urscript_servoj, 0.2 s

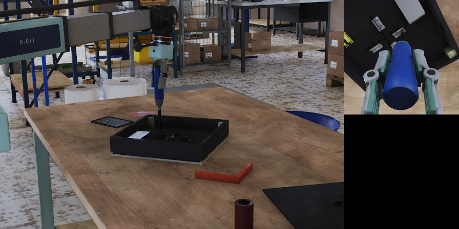R joints -29 91 160 160 1 -100 15, 699 369 209, -14 -5 -99, -25 97 -1, 31. Torso joints 685. Base. Camera 16 -1396 583, 37 90 -25, 92 -39 -2
servoj([-0.5099, 1.5949, 0.160, 0.160, 0.0200, -1.7377, 0.2637])
rq_move(173)
set_torso([0.685])
set_base([0.000, 0.000, 0.0000])

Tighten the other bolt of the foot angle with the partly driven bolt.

servoj([-0.5116, 1.5920, 0.162, 0.162, 0.0190, -1.7541, 0.2657])
rq_move(198)
